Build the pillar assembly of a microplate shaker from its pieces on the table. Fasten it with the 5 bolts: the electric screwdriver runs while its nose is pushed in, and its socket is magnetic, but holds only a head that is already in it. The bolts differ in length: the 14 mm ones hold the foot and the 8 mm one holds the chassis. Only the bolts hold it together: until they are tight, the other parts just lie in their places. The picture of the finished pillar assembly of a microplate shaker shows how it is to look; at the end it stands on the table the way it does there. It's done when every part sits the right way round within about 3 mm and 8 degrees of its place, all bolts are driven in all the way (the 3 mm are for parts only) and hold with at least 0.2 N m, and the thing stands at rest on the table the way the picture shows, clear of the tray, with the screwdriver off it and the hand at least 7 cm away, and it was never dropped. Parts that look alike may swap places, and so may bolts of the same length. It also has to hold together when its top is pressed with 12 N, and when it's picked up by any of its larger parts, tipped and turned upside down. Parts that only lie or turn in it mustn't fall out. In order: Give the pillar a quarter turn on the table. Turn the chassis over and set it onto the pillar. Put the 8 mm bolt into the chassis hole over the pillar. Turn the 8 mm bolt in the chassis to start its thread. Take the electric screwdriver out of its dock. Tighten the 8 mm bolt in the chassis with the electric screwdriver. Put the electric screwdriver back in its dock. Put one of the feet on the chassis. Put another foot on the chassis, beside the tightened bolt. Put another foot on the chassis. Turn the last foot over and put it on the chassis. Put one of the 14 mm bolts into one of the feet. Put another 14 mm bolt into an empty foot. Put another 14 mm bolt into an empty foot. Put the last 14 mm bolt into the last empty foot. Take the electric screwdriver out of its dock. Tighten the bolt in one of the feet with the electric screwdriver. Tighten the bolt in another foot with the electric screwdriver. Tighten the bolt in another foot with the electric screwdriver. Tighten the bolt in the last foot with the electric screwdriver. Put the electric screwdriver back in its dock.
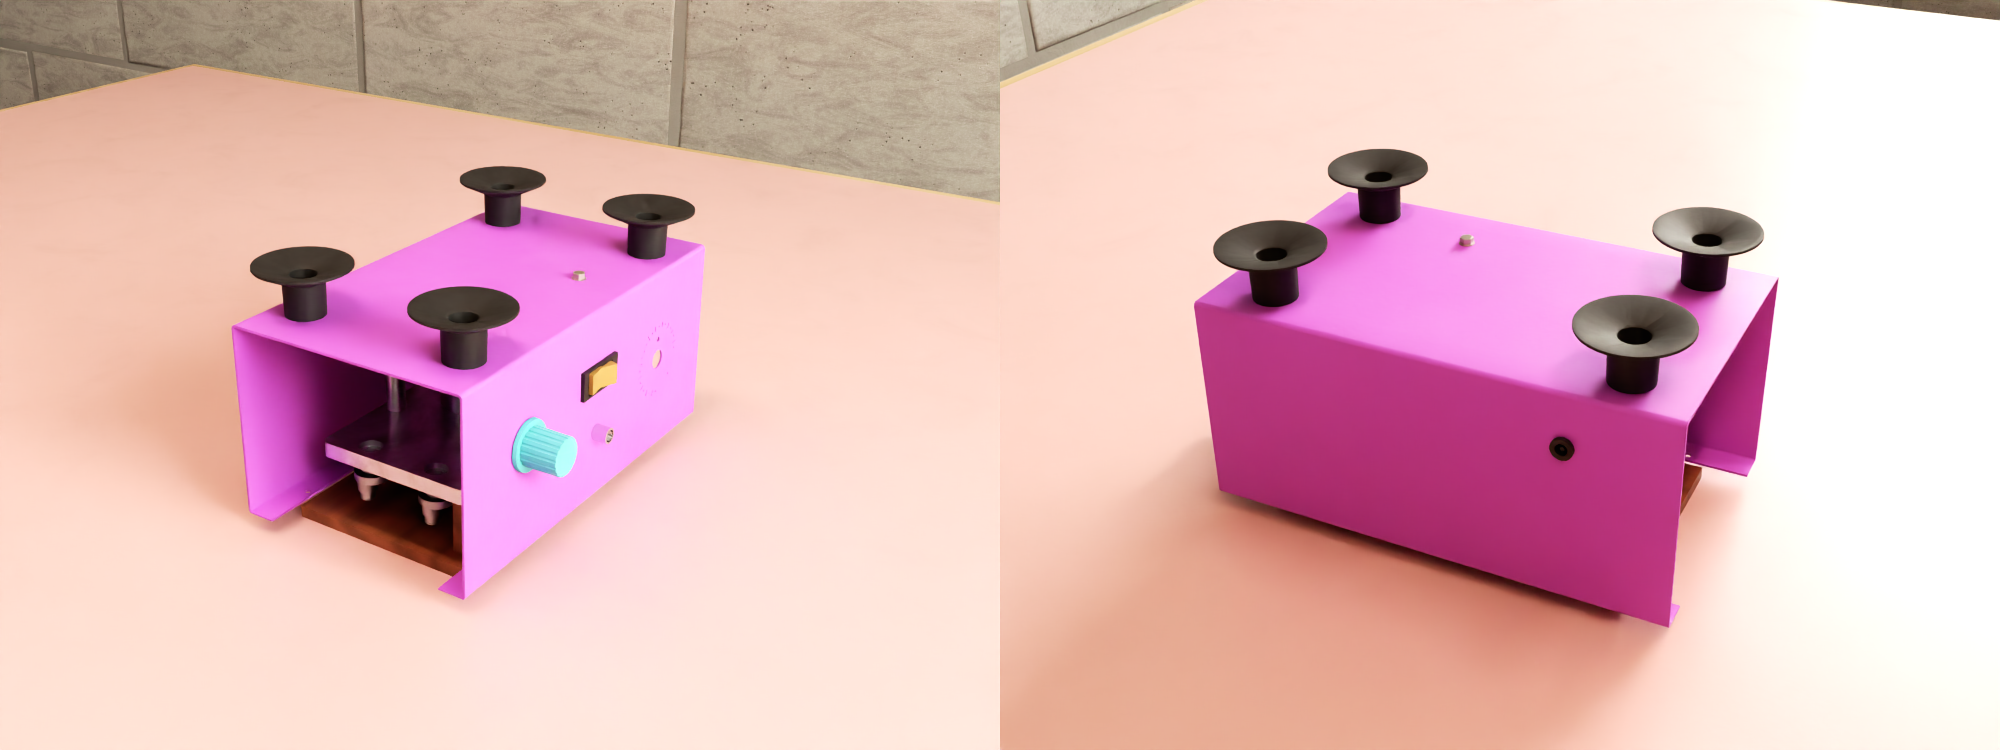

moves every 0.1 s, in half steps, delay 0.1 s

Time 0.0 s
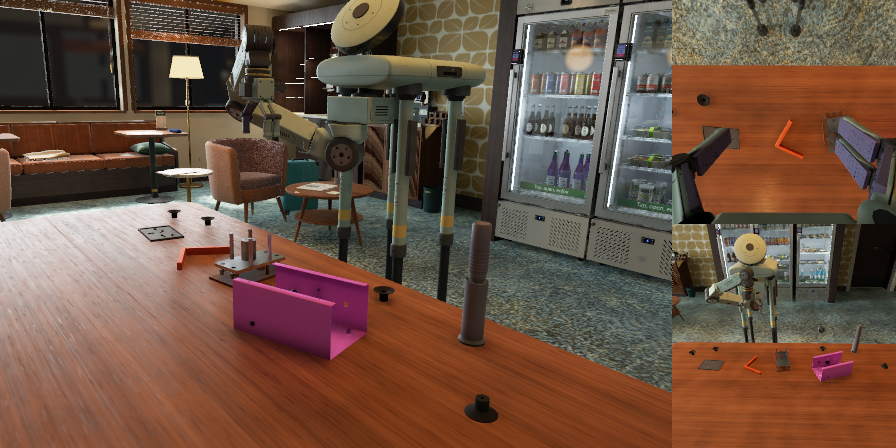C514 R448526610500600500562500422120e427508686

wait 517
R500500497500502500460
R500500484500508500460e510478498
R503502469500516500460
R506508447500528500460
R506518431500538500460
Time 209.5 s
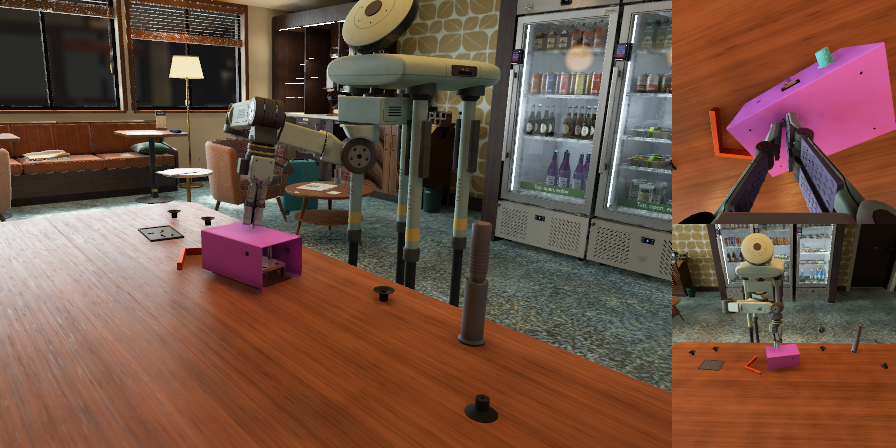C514 R452571556486599493535498406005e432520646

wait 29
R500502500
hold
R500504500
R500504500
R500504500
R500504500
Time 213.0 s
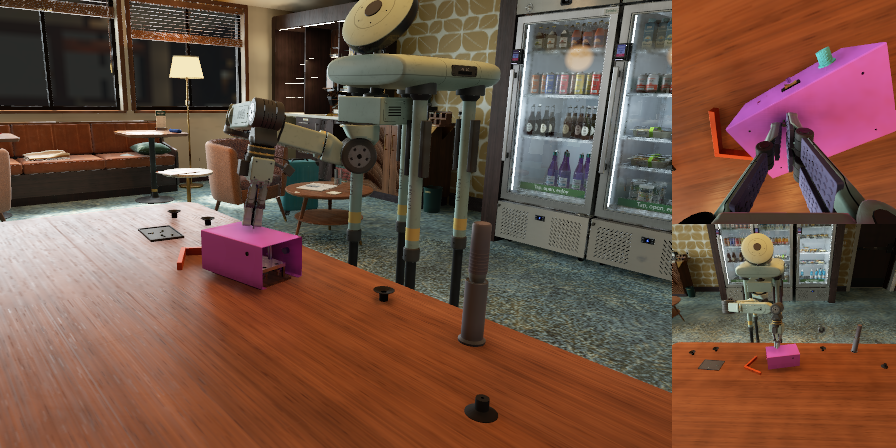C514 R452571556486599493535498406005e432520646

R500504500
hold
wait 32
R498502499
R500504500
R500504500
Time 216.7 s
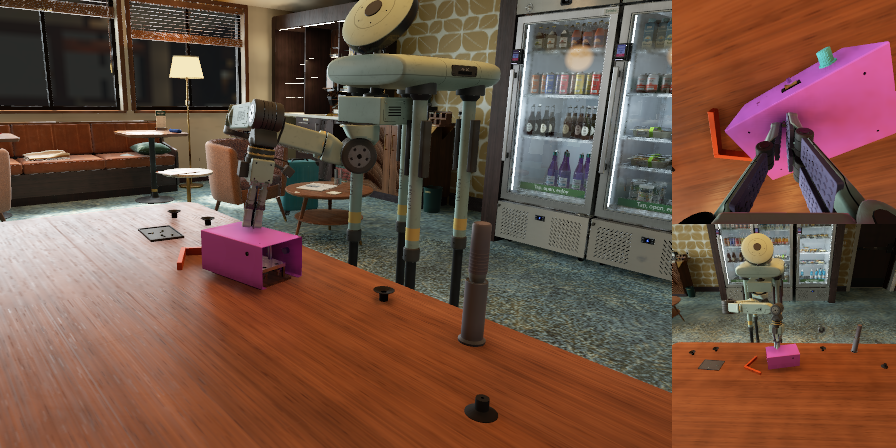C514 R452572556486599493535498406005e431521646

R500504500500504500500
R499504502500514500500
R499504502500526500500
R499504502500532500500
R499504502500534500500
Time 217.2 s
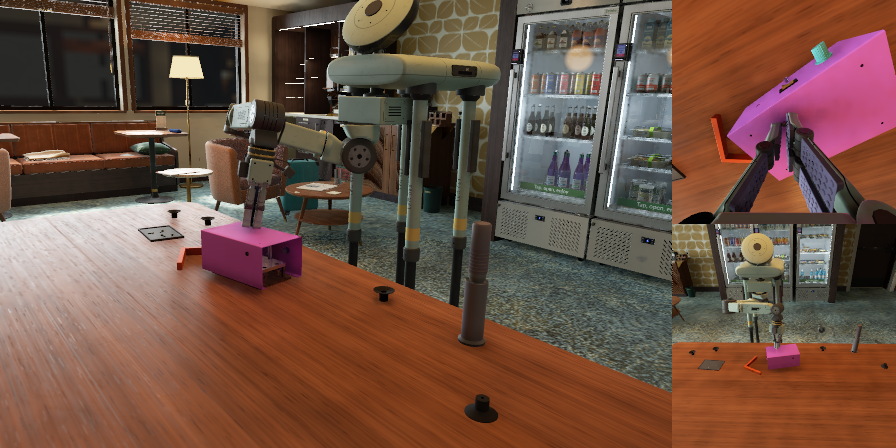C514 R452572556485599494524498403005e432520645

R500504500500534500500
R500504500500528500500
R500504500500516500500
hold
hold
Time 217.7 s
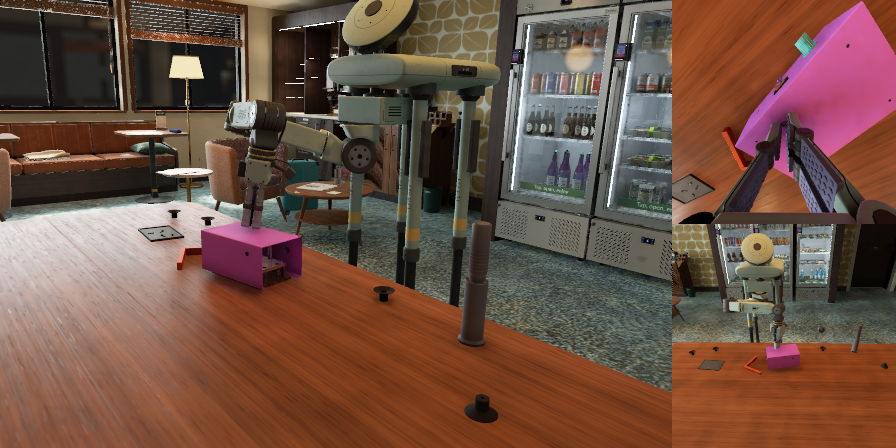C514 R452572556484599497502498400005e433518643

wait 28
R500504500500506500500
R500504500500520500500
R500504500500538500500
R502504501500558500500
R500504503500576500500
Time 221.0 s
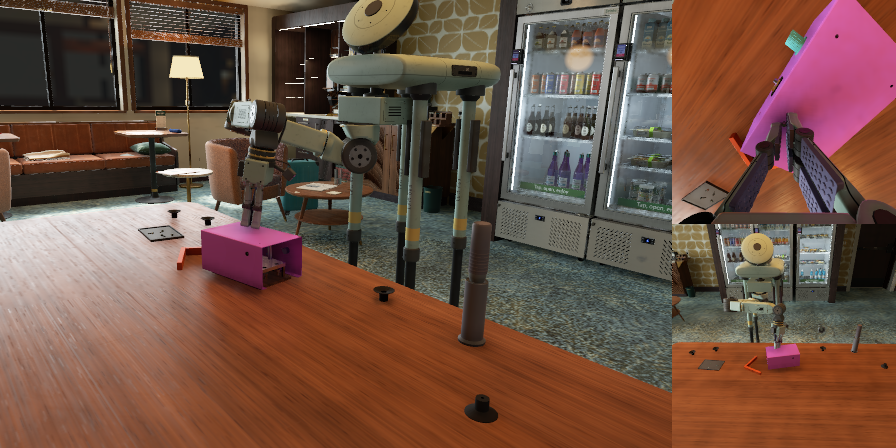C514 R452572556484599500483498401005e433517642

R502504501500592500500
R503504503500602500500e510494479
R503504503500604500500
R503504503500604500500
R504504501500604500500
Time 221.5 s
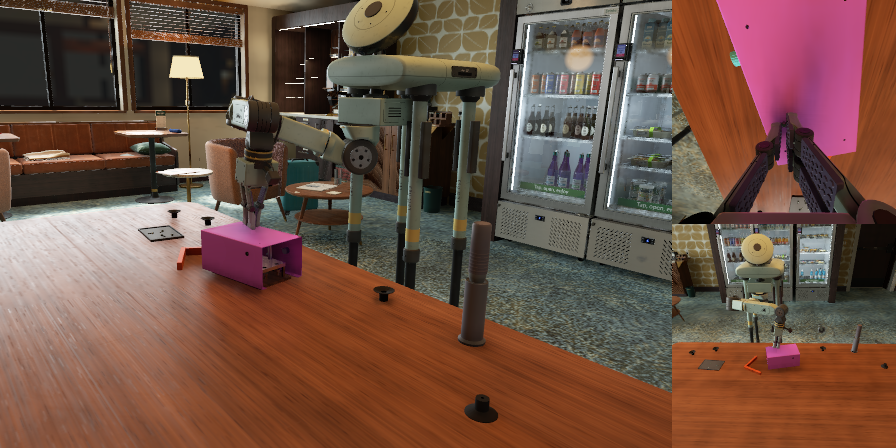C514 R452572557490599512415498447005e436515638

R504504501502604501500
R504504501502604501500
R503504500500606500500
R504504498500606500500
R504504498500606500500e492506512
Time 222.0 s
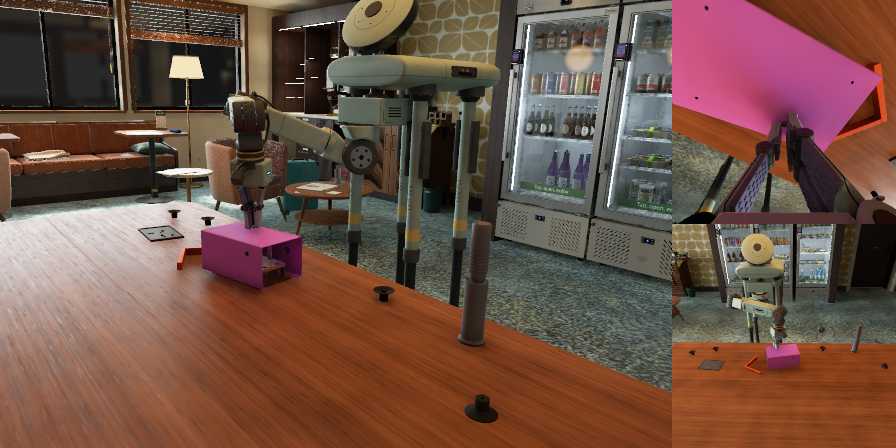C514 R453572557504599515407498537005e437511637

R503504497502604501500e488512516
R503504497500604500500e490506521
R503504497500606500500e489512525
R503504497500606500500e489512528
R501504496500604500500e488518526
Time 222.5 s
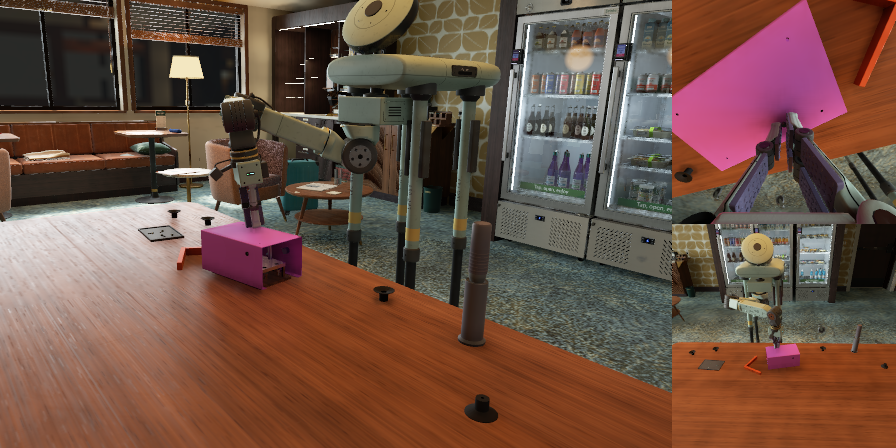C514 R454572556514599506474498596005e435513642

R501504496500606500500
R500504497501604498500e495500527
R498504496501600498500e495502525
R498504496501590498500
R500504497500576500500
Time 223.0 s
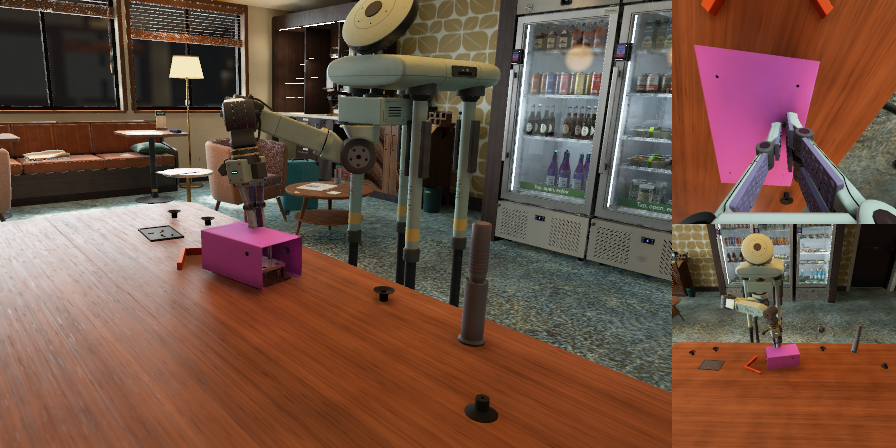C514 R453572555513599492561498580005e433514649

R498504499500558500500
R498504499500538500500
R498504499501520498500
R501504498
hold
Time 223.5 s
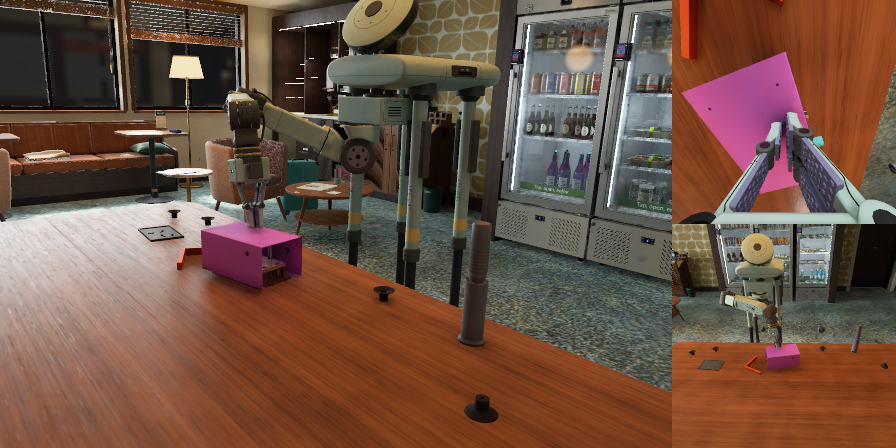C514 R453572555510599488586498551005e435509652

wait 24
R500502500
R500502500500498500514
R500502500500498500506
hold
hold
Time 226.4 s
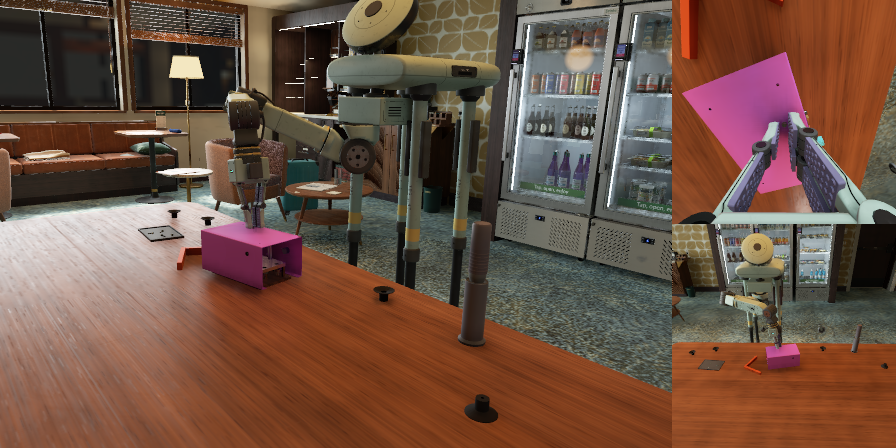C514 R453572555510599488586498551012e435509652

R500500500500496500500
R500500500500484500500
R502500501502468501500e494520492
R502500501502448501500
R502500501502432501500
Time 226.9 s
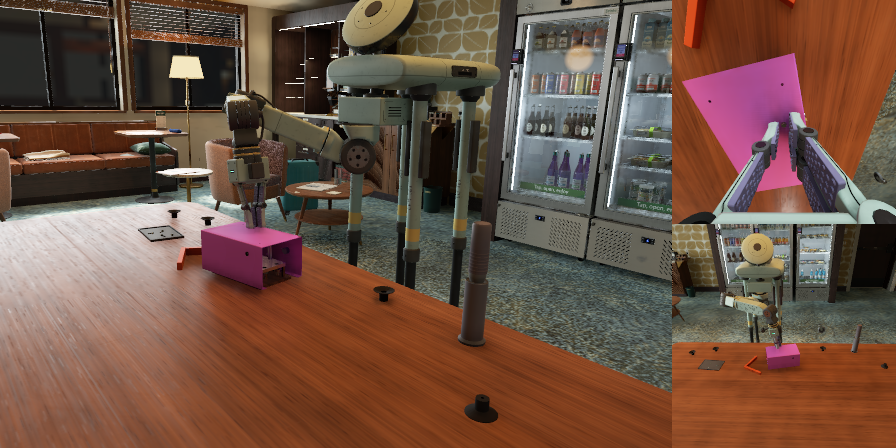C514 R453572555511599490577498564012e434511651

R502500501500416503500
R503500503500406503500
R502502504502402504500
R503502503499400504500
R500500503499400504500
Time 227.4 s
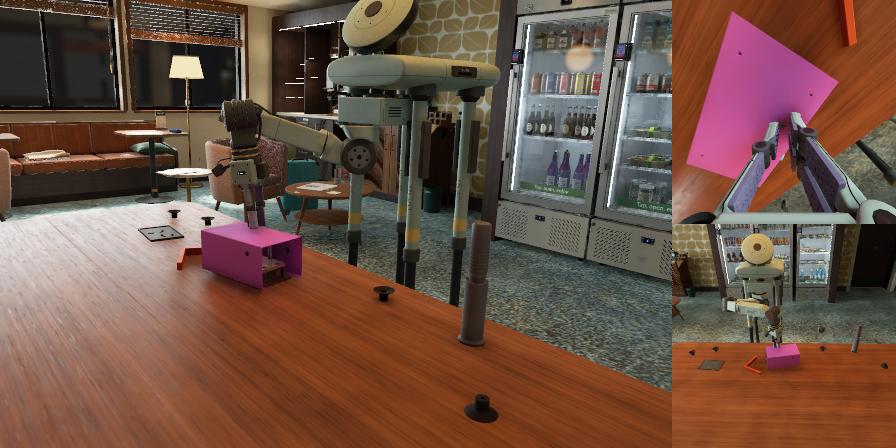C514 R454573556512599501508498600012e433517645

R499500504499402504500
R499500504500402503500
R500500503499400502500
R499500502496402502500
R497502503496402502500
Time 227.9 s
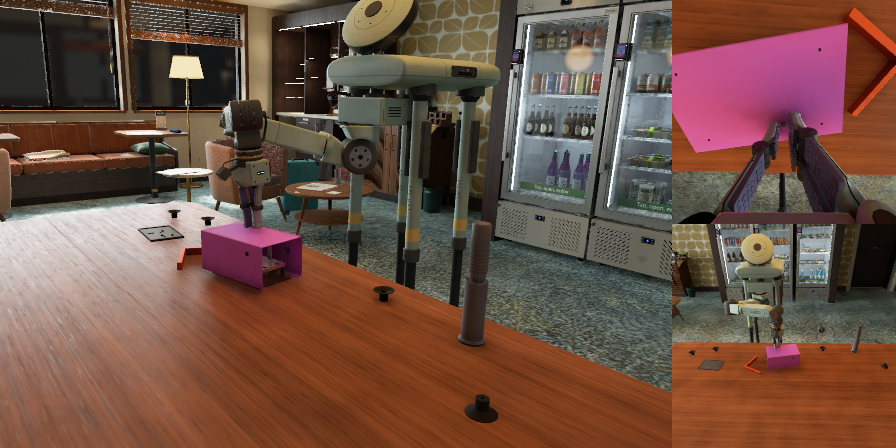C514 R454572557505600508428498569012e433521640

R496502505497400503500e502492501
R496500502497402500500
R496500502497402500500
R494502500497402500500
R496500499496400499500
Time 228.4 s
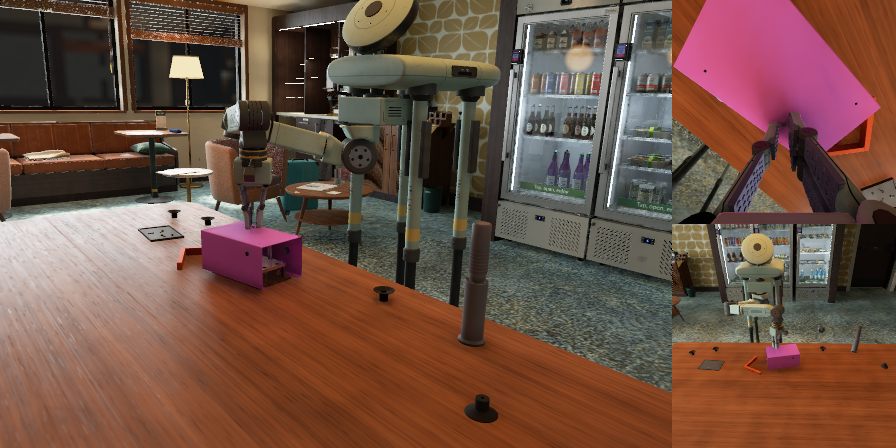C514 R452573558498600506401498487012e432522641

R496500499497400497500
R496500499500400497500e501490511
R495500496500402497500
R497500495497402497500e498500506
R498502496498402496500
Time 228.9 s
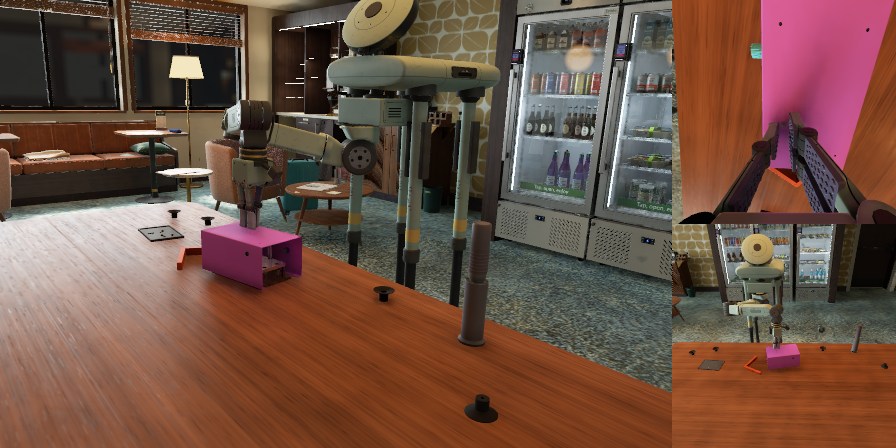C514 R451573557496600502448499415012e432523643

R498500496500402497500
R498500496500404497500
R498500496500412497500
R500500497501424498500
R501500496501442498500e502494494
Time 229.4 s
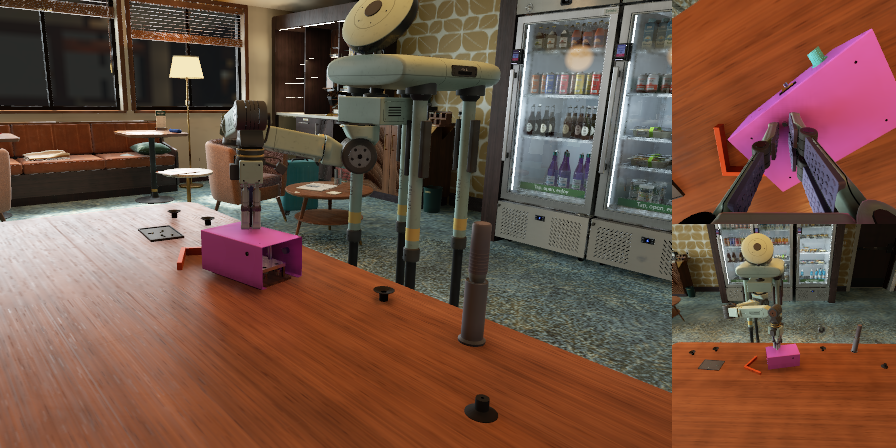C514 R451573556499600499528500404012e430528643

R503500497501458498500e504478498
R501500498500480500500
hold
hold
R500500500500500500500
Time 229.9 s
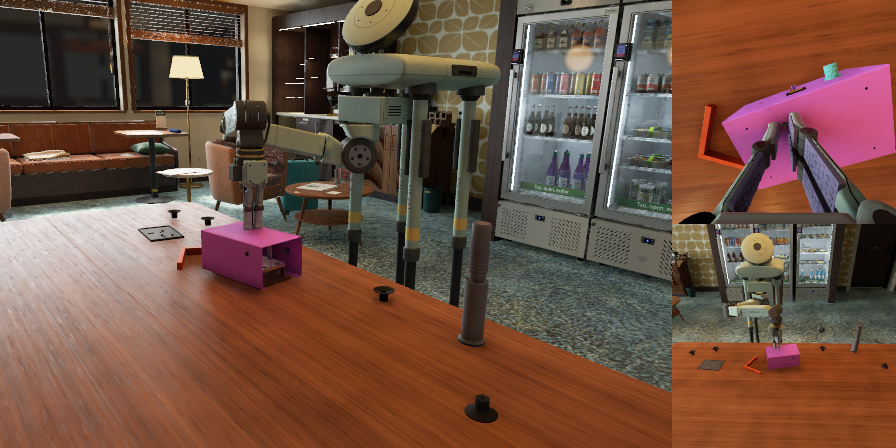C514 R451573555499600500551500414012e431525643

hold
R500500500
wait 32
R500500500500500500488
hold
hold
hold
hold
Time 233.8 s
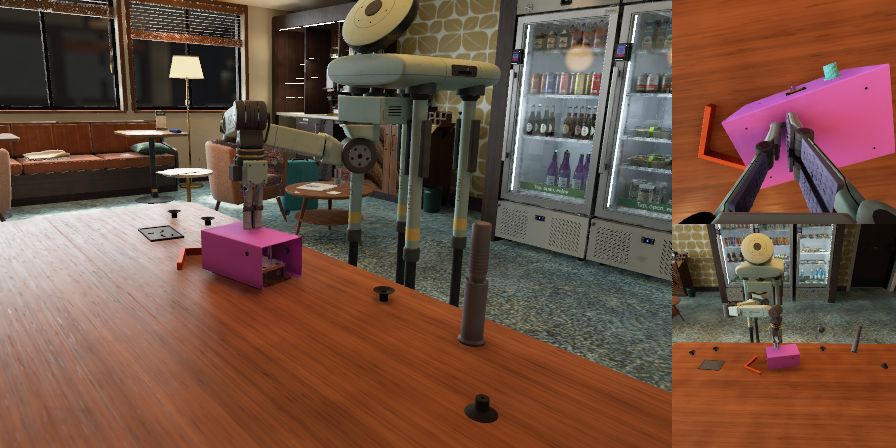C514 R451573555499600500551500414005e431526643

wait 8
R500502500
R500504500
hold
R500504500500510500500
R499504502500524500500
R499504502500544500500
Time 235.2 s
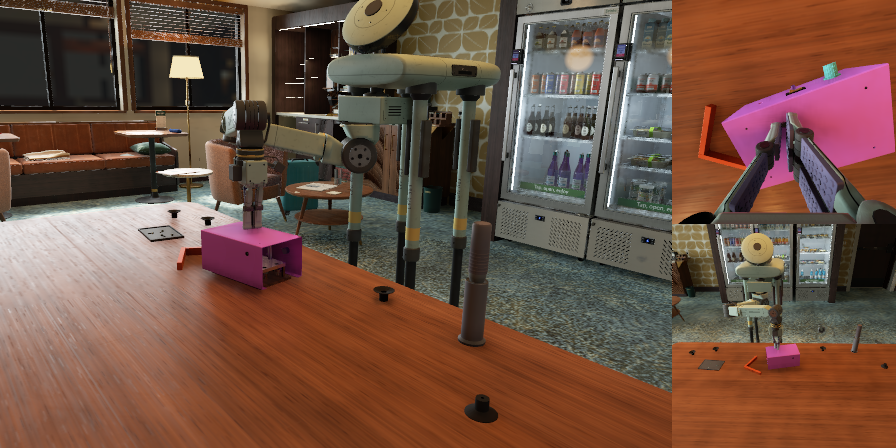C514 R451573555499600500549500413005e431525643

R497504503501562498500
R499504504500580500500
R499504504500592500500
R500504506500596500500
R500504506500600500500
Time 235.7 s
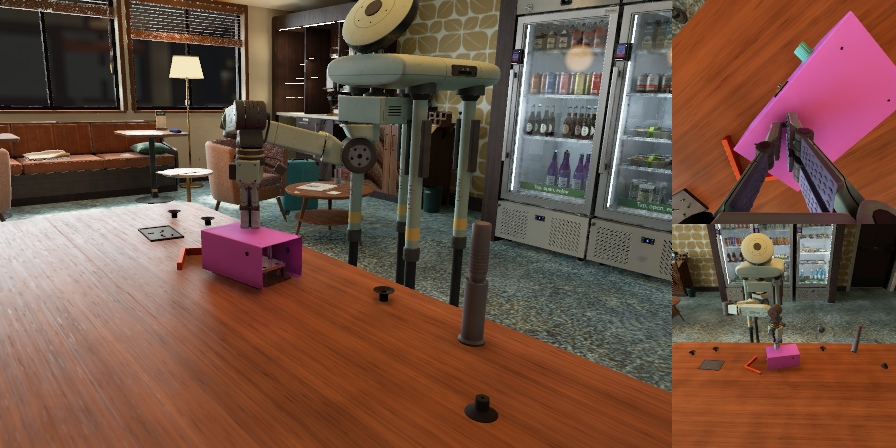C514 R451573556500600500493499400005e431522644

R500504506502600501500
R502504504502602501500
R503504505500600500500
R503504505500600500500
R505504504501602498500
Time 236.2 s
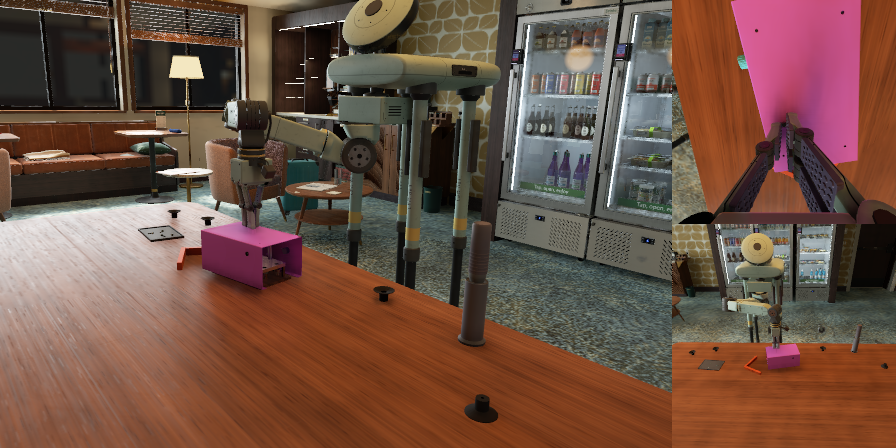C514 R452573558499600500418499443005e433516646

R503504503501602498500e503494500
R504504501500602500500e501500498
R504504501502602501500
R504504501503602500500e501504496
R503504500501600498500e498510496
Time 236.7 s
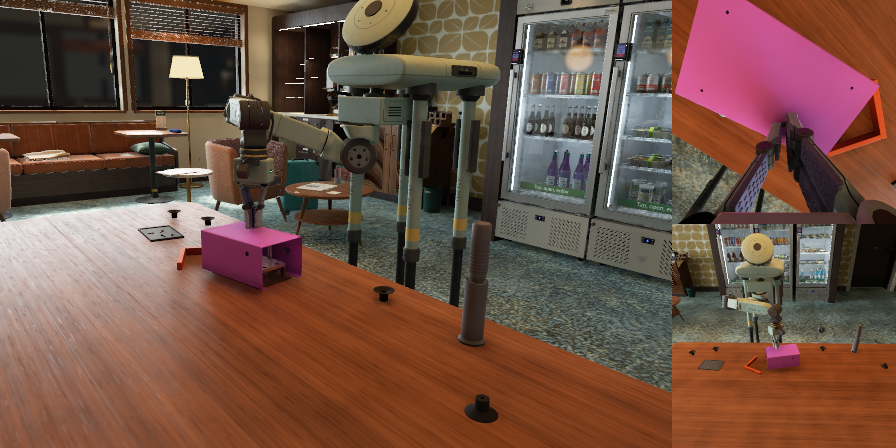C514 R453573558499600500404499528005e434513646

R504504498500600500500
R503504497502600501500e498504493
R503504497503600500500
R500504497501600498500e501496496
R500504497500600500500e498508496
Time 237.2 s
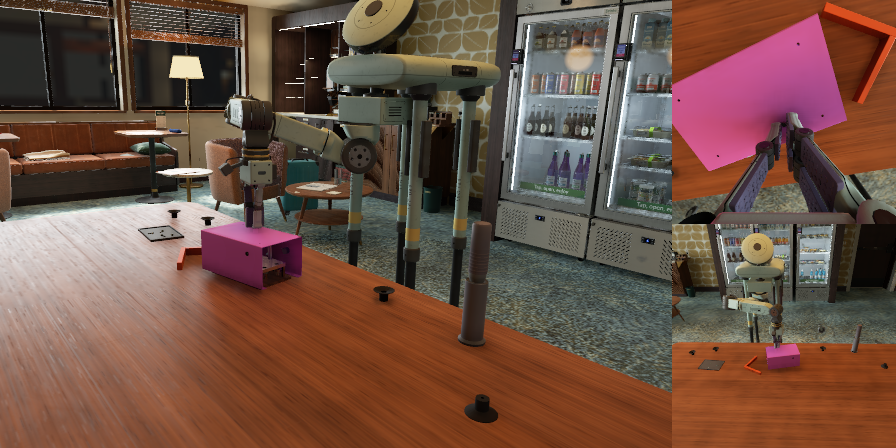C514 R454573557500600500462500592005e434514645

R500504497500600500500e498510496
R498504496500592500500
R498504496501584498500
R498504499500566500500
R498504499502550501500
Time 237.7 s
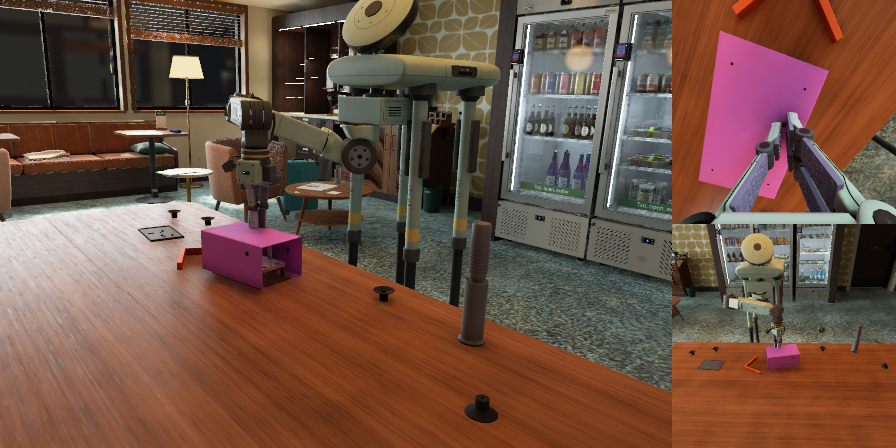C514 R454573555500600500542500591005e435512644

R499504502502530501500
R499504502501514498500
hold
hold
hold
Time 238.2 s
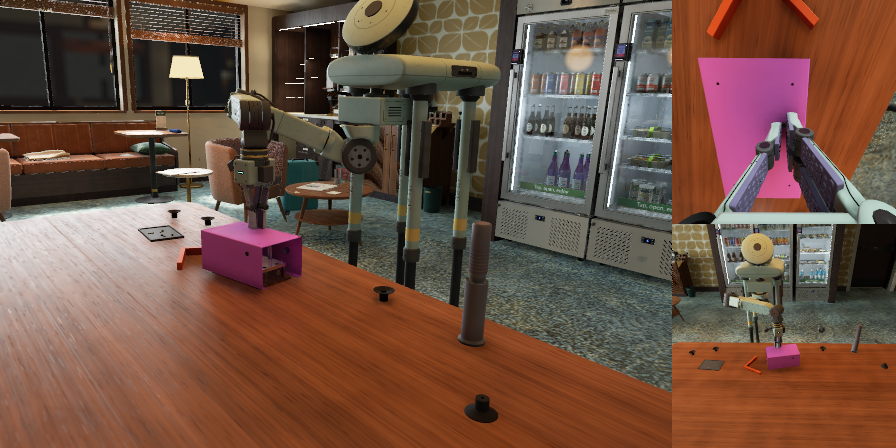C514 R454573555500600500563500577005e436510644

hold
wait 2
R500502500
R500500500
R500498500
R500496500
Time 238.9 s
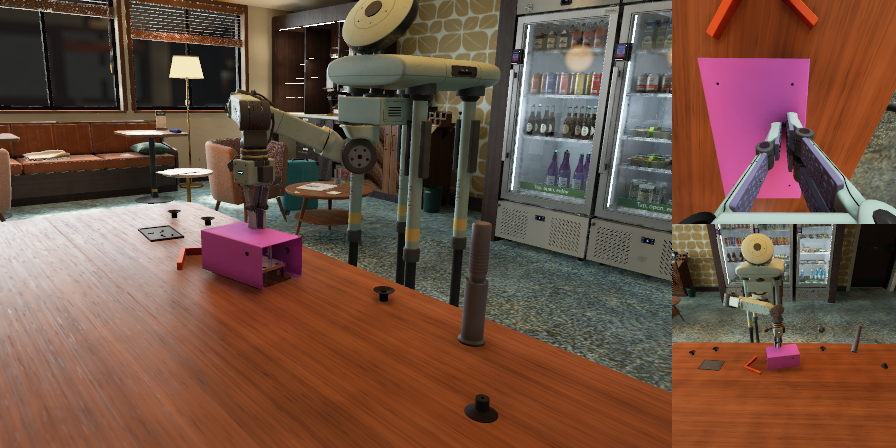C514 R454573555500600500563500577005e436510644

hold
hold
hold
hold
hold
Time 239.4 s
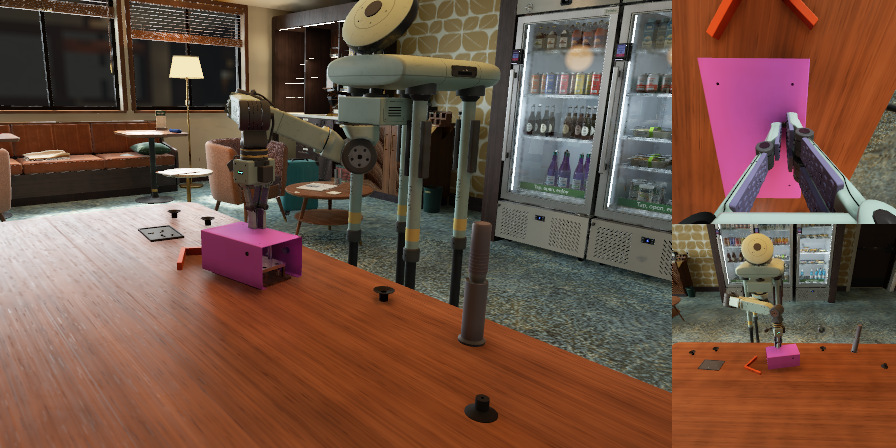C514 R454573555500600500563500577005e436510644

hold
R500498500
R500500500
R500500500500500500514
R500500500500500500504
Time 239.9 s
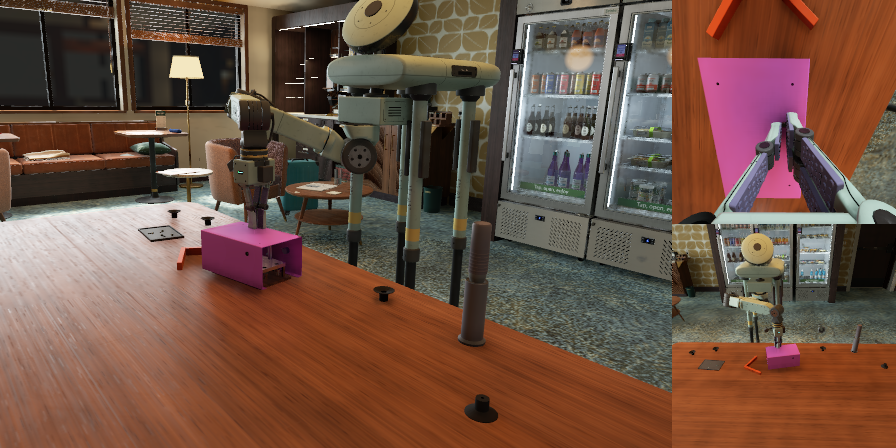C514 R454573555500600500563500577005e436510644

hold
R500496500
R500490500e498504499
R500484500e496510499
R500482500e496512499
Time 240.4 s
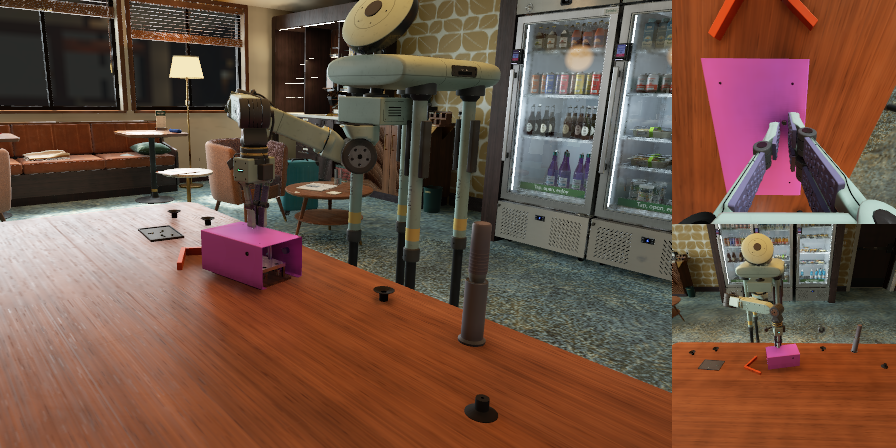C514 R454571555500600500563500577010e436510644

R500480500e497512497
R500482500
R500486500
hold
R500498500
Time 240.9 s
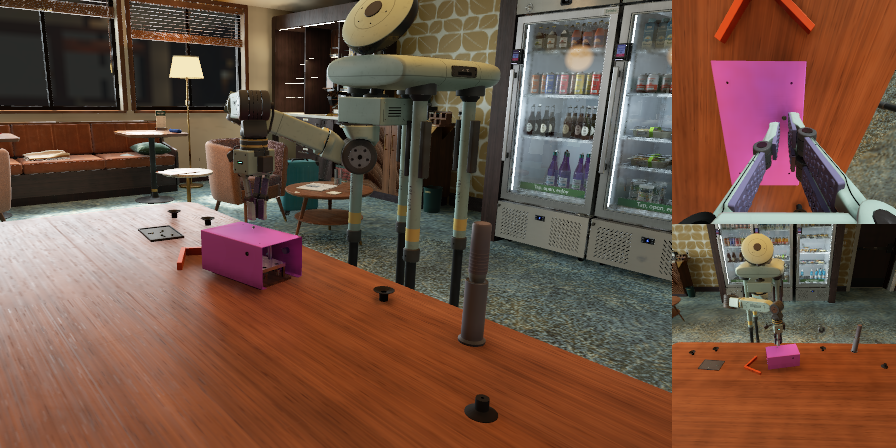C514 R454567555500600500563500577010e435512643

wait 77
R501498498500500500540
R508492494500494503540
R517486486503488505540
R531480476505478507540
R539478467506470511537
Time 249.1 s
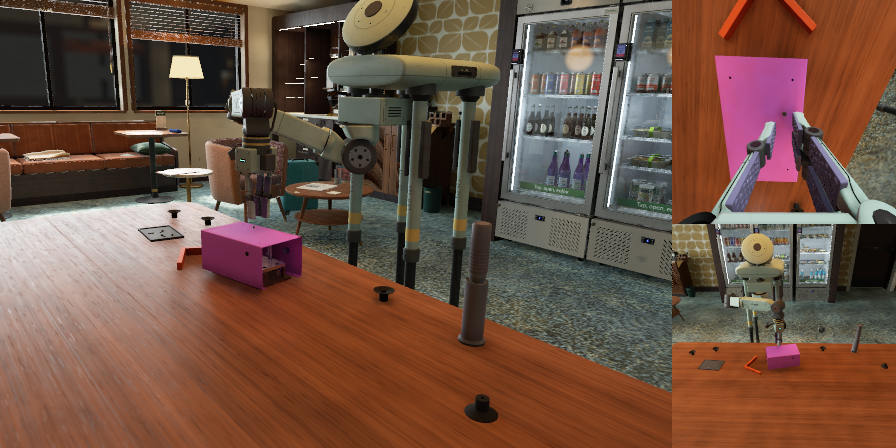C514 R455565554498600501560500580025e436511641

R545478463507460514500
R548482460507454517500e533488434
R551486459507450519500
R549488458506450521500
R548488460501450520500
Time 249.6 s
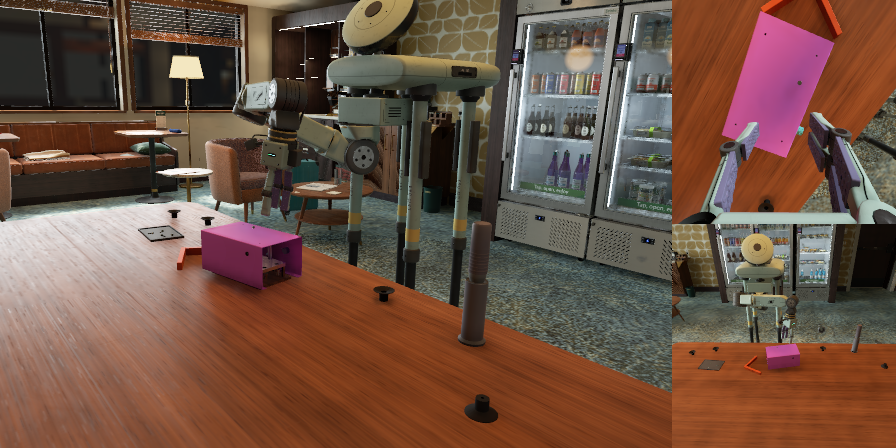C514 R467560544485599505527500596062e444507625

R548490460500448521500
R548492460499448520500
R548492460497450519500e521508463
R548492460494450519500e513522464
R548494460493448520500
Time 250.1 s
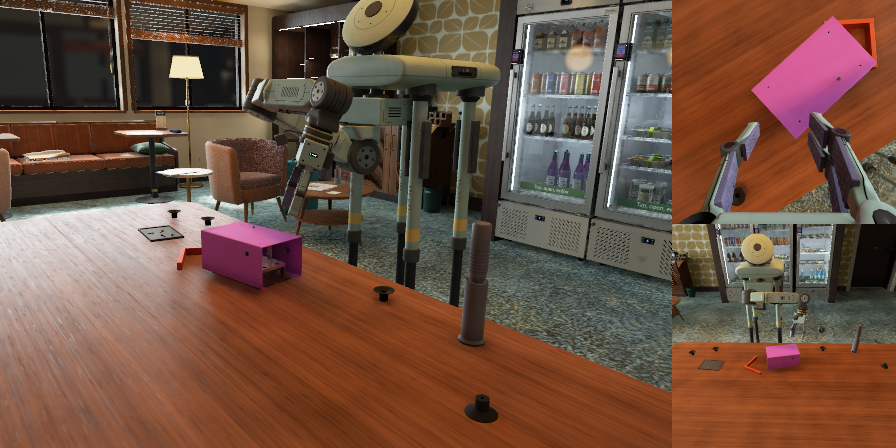C514 R479558533467594494482500598062e452504614

R547494458492448519500
R548492460490450518500
R548494460488450516500e502522483
R550496461487448515500e496532483
R548496460485448514500
